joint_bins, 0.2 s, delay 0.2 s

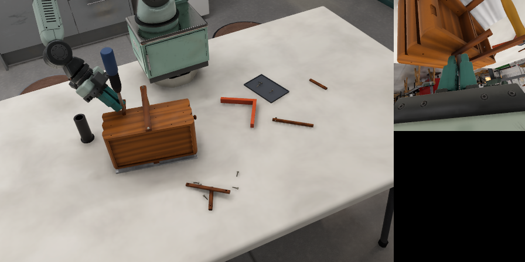R joints 90 50 43 115 12 39 -112, 324 -275 187, 40 53 -75, -74 66 7, 10. Camera 1240 -337 920, -67 22 -70, 39 92 -8

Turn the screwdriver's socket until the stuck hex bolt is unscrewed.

119 133 127 114 115 149 120 1
